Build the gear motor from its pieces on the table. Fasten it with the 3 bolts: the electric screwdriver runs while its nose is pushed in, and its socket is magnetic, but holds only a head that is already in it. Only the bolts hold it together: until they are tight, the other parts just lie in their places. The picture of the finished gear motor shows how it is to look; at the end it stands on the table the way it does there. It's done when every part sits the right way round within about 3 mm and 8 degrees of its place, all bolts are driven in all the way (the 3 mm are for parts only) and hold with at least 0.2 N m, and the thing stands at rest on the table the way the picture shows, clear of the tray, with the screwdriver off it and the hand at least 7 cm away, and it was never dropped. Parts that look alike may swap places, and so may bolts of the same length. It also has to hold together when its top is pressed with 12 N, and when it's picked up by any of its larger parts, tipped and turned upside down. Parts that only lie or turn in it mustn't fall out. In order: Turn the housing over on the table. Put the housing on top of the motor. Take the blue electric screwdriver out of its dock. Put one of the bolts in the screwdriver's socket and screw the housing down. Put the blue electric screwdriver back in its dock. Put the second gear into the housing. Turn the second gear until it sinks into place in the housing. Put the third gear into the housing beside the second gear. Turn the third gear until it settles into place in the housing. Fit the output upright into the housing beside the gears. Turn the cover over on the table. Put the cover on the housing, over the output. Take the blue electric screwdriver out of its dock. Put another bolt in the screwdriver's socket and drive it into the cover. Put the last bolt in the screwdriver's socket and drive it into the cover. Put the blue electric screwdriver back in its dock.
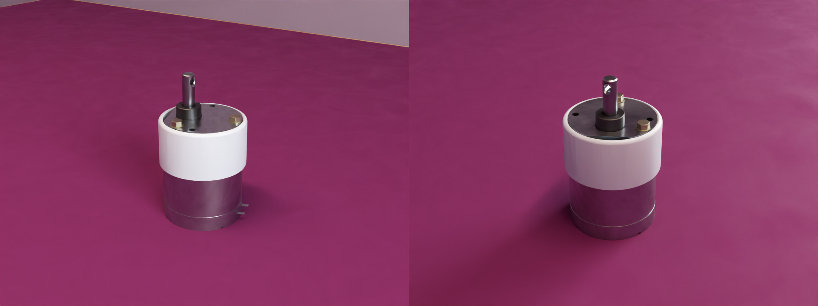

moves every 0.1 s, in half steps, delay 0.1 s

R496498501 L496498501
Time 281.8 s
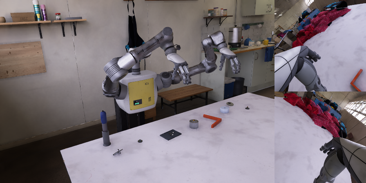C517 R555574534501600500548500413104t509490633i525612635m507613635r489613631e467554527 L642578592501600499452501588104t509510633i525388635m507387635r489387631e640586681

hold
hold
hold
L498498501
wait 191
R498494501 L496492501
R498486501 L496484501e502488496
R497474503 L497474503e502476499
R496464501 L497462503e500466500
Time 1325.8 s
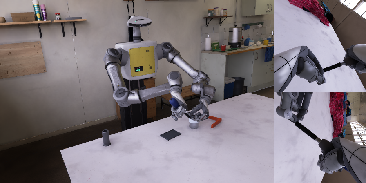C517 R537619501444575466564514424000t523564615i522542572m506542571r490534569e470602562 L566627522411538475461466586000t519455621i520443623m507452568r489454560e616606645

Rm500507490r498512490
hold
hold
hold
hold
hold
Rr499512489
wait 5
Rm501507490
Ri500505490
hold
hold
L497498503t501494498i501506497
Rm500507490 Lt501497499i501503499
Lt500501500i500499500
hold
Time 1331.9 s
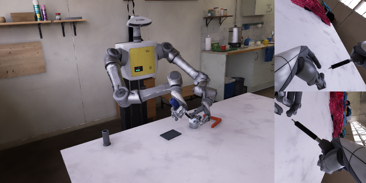C517 R538619501444575466564514424000t523564615i522542572m506542571r490535569e471602562 L569632526411538475461466586006t517465622i518433623m507453580r489456571e617608649

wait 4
Rr499512489
hold
Ri501505490
hold
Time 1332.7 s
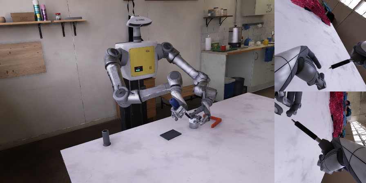C517 R538619501444575466564514424000t523564615i522542572m506542571r490534569e471602562 L569632526411538475461466586006t517465622i518433623m507453580r489456571e617608649

hold
L498498504
Rr498512489 L503498510499500498500
L510498522497500497500
Rm500508491 L520498538496502495500
L530500553495504491500
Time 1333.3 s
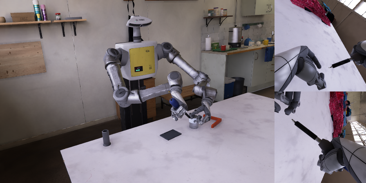C517 R538619501444575466564514424000t523564615i522542572m506542571r490534569e471602562 L571632528412539475461467586006t517465622i518433623m507453580r489456571e618609651

L540502568493504488500
L545504579490504488500
R498496504499500498500 L545504585490506488500
L546504586490506488500
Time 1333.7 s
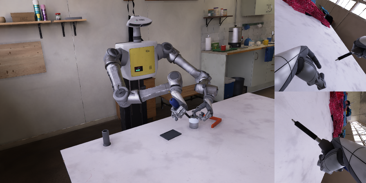C517 R538619501444575466564514424000t523564615i522542572m506542572r490535569e471602562 L578633540414545474460475588006t517465622i518433623m507453580r489456571e625609665

R498496501 L545504587490506488500
Ri500505490r499512490 L545506587490506488500
L545508585490506488500
L541514580490506490500
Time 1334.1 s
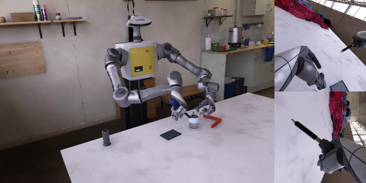C517 R538619501444575466564513424000t523564615i522542572m506542572r490535569e470602562 L588635558418551474461485591006t517465622i518433623m507453580r489456571e632607683

Rm500507490 L535528569490506490500
L531540555490506490500e514478546
L523546541491504489500
Rr499512489 L514544530494504492500
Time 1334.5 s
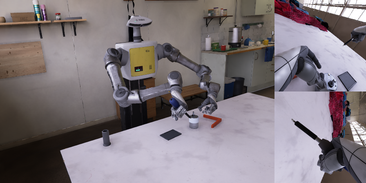C517 R538618501444575466564513424000t523564615i522542572m506542572r490535569e470602562 L596640573421555472464495593006t517465622i518433623m507453580r489456571e636603698

L505536519495504494500
L503522510
L501510504499500498500
hold
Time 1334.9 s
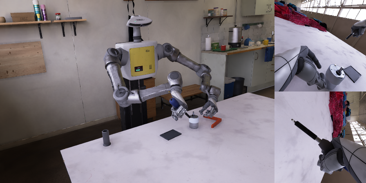C517 R538619501444575466564513424000t523564615i522542572m506542572r490535569e470602562 L599648577423558472466500594006t517465622i518433623m507453580r489456571e636602701

L497498503
hold
hold
hold
Rr498511488 L492496496e491516492
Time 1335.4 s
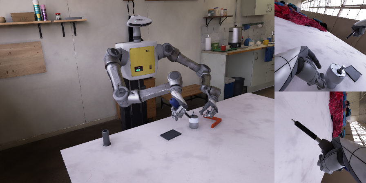C517 R538619501444575466564513424000t523564615i522542572m506542572r490535569e470602562 L599649577423558472466500594006t517465622i518433623m507453580r489456571e635602701

Rm499507489 L487494490499502498500e474542493
L484492487497504500500e453568492
Le435582496
L501498502500500500500e428584499
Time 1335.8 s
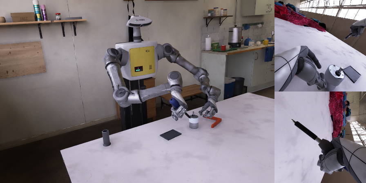C517 R538618501444575466564513424000t523564615i522542572m506542571r490534568e470602562 L598648575423558472467501594006t517465622i518433623m507453580r489456571e631610701

L509504511e432570501
Rr499512489 L510506512501496502500e449548500
L506502508
hold
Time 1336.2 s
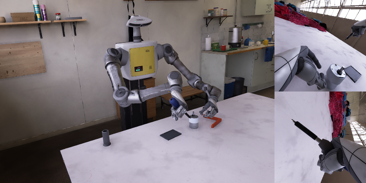C517 R538618501444575466564513424000t523564615i522542572m505542571r490534569e471602562 L599649577423557471466501594006t517465622i518433623m507453580r489456571e617624702

hold
Rm500508490
hold
L497498503
Ri501505490
R502496509500496500500
R508494517497492503500
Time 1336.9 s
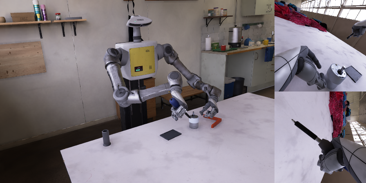C517 R538619501444575466564513424000t523564615i522542572m506542571r490534569e471602562 L600649577423557471466501594006t517465622i518433623m507453580r489456571e617624702

R521490532492484506500
R535486546486474511500r499512490
R547482565480462513500e502500499
R551480577477456516500
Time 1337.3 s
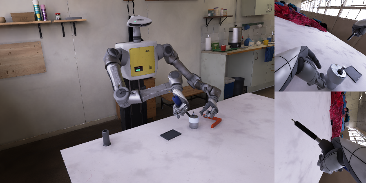C517 R542617506445570455571513431000t523564615i522542572m506542571r490535569e471603562 L600649577423557471466501594006t517465622i518433623m507453580r489456571e617624702

R554480583474454516500
R556480583473452514500
R556482583473450511500
R554482583472450510500m500508490e499492496
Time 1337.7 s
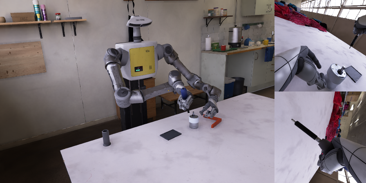C517 R555612522457553427589511456000t523564615i522542572m506542571r490535569e471603562 L600649577423557471466501594006t517465622i518433623m507453580r489456571e617624702

R552480581471452505500
R553478578470452504500
R549482571473456501500
R543486563474460500500r498512489e497486490
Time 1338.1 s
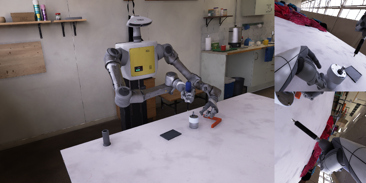C517 R568608538484532407599510486000t523564615i522542572m506542571r490535569e471602561 L600649577423557471466501594006t517465622i518433623m507453580r489456571e617624702

R535488554478464498500i500505490
R529486546482468497500
R524488540485472497500
R522492534487476497500
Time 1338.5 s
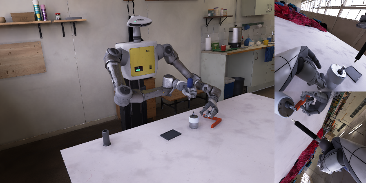C517 R577605550509516402599509510000t523564615i522542572m506542571r490535569e471600560 L600649577423557471466501594006t517465622i518433623m507453580r489456571e617624702

R518504529490480498500
R513516520493486498500
R507524512496490498500
R502528506e494506502
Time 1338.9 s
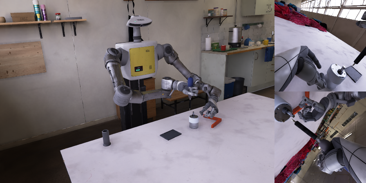C517 R582605556522507403597510523000t523564615i522542571m506542571r490535569e470600560 L600649577423557471466501594006t517465622i518433623m507453580r489456571e617624702

R498524501
R497516500r499512489
R497508500
hold
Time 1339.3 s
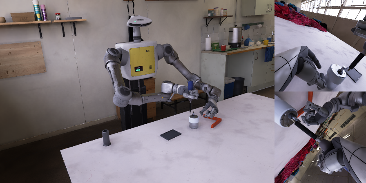C517 R583611556525506403596509525000t523564615i522542571m506542571r490535569e469602561 L600649577423557471466501594006t517465622i518433623m507453580r489456571e617624702

R497498503
hold
hold
hold
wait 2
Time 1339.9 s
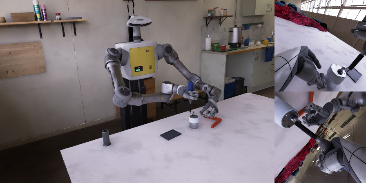C517 R583611556525506403596509525000t523564615i522542571m506542571r490535569e469602561 L600649577423557471466501594006t517465622i518433623m507453580r489456571e617624702

hold
hold
hold
hold
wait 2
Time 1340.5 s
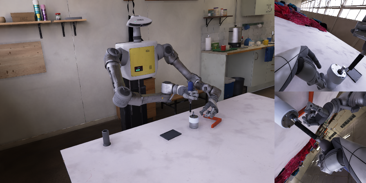C517 R583611556525506403596509525000t523564615i522542571m506542571r490535569e469602561 L600649577423557471466501594006t517465622i518433623m507453580r489456571e617624702

hold
hold
hold
hold
Rr499511488
hold
hold
hold
hold
hold
hold
Ri501505490r499512489
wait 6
Ri500505490r498512490
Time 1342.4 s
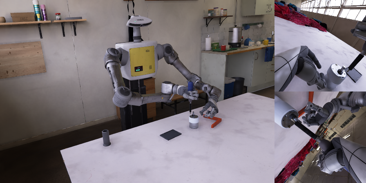C517 R583611556525506403596509525000t523564615i522542571m506542571r490534568e469602561 L600649577423557471466501594006t517465622i518433623m507453580r489456571e617624702

hold
hold
hold
R496500498504500502500
R498504494507500502500
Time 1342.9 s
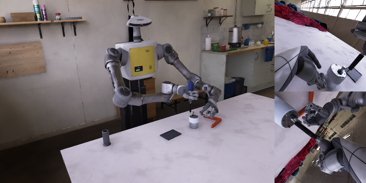C517 R583611556525506403596509525000t523564615i522542571m506542571r490535569e469602561 L600649577423557471466501594006t517465622i518433623m507453580r489456571e617624702

R498508491511500501500
R499514486514500502500
R499516486517500502500
R499516486517500502500
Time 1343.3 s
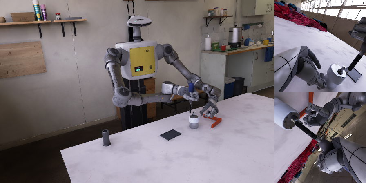C517 R583614554525512404596509526000t523564615i522542571m506542571r490535569e468602561 L600649577423557471466501594006t517465622i518433623m507453580r489456571e617624702

R498510488514500502500m500508491r499512489
R498506491510500502500
R497502497
hold
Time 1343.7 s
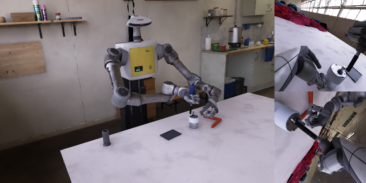C517 R584617552524521405596508526000t523564615i522542571m506542572r490535569e467602561 L600649577423557471466501594006t517465622i518433623m507453580r489456571e617624702

hold
hold
hold
Rm500507490
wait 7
Rm499507490
hold
hold
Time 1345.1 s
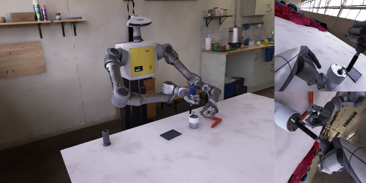C517 R584618552524522405596508526000t523564615i522542571m506542571r490535569e467602561 L600649577423557471466501594006t517465622i518433623m507453580r489456571e617624702

hold
hold
hold
hold
Rm500507490
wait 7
Rr498511488
hold
hold
